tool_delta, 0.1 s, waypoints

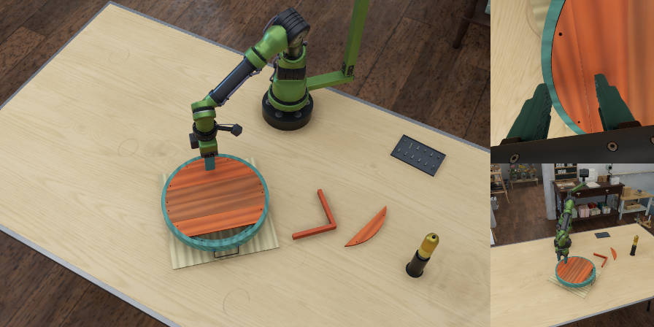R -117 1365 952, -1 100 0, 22 0 -98, 51. Camera 1468, 0 83 56, 100 1 0

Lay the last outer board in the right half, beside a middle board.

R562545490500500491513
